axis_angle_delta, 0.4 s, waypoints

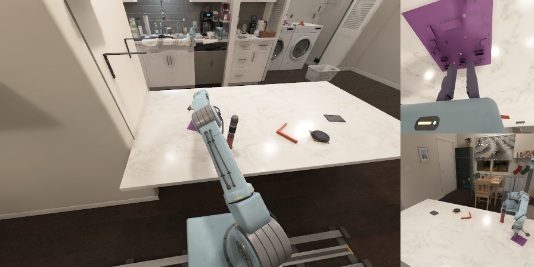R 743 82 791, 0 0 -100, 92 -40 0, 20. Base. Camera 21 175 1397, 71 -8 -70, -12 -99 0

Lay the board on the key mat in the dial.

position: -0.1 0.1 -1.7; rotation: 0.86 0.43 -0.27 0.1
base: 0.0 0.0 0.0
